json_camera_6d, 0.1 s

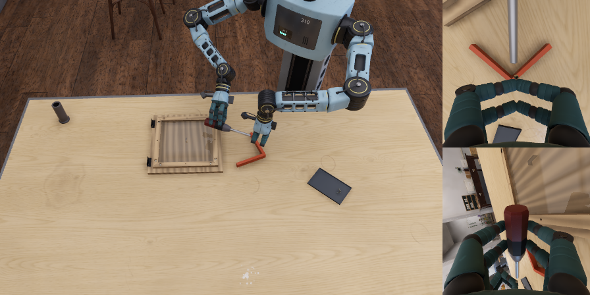R -20 -99 1467, -18 98 -10, 18 13 97, 25, tips 19 -20 131, 19 21 130, -19 22 130, -19 -20 130. L 161 -32 1433, -1 58 81, 39 -75 54, 0, tips 19 4 109, 19 -4 109, -19 -6 108, -19 6 108. Base. Camera 1995, 1 -59 -81
{"right": {"position": [-0.020, -0.099, 1.467], "rotation": [-0.967, -0.155, 0.203, 0.183, 0.133, 0.974], "gripper": 0.025, "thumb": [0.019, -0.020, 0.131], "index": [0.019, 0.021, 0.130], "middle": [-0.019, 0.022, 0.130], "ring": [-0.019, -0.020, 0.130]}, "left": {"position": [0.161, -0.032, 1.433], "rotation": [-0.921, -0.319, 0.223, 0.389, -0.746, 0.540], "gripper": 0.000, "thumb": [0.019, 0.004, 0.109], "index": [0.019, -0.004, 0.109], "middle": [-0.019, -0.006, 0.108], "ring": [-0.019, 0.006, 0.108]}, "base": [0.000, 0.000, 0.000]}

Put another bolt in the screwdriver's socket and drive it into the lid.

{"right": {"position": [-0.019, -0.100, 1.466], "rotation": [-0.967, -0.154, 0.204, 0.184, 0.134, 0.974], "gripper": 0.010, "thumb": [0.019, 0.005, 0.120], "index": [0.019, -0.018, 0.107], "middle": [-0.019, -0.018, 0.107], "ring": [-0.019, 0.017, 0.110]}, "left": {"position": [0.161, -0.032, 1.433], "rotation": [-0.921, -0.319, 0.223, 0.389, -0.746, 0.541], "gripper": 0.000, "thumb": [0.019, 0.002, 0.107], "index": [0.019, -0.001, 0.106], "middle": [-0.019, -0.002, 0.106], "ring": [-0.019, 0.003, 0.106]}, "base": [0.000, 0.000, 0.000]}
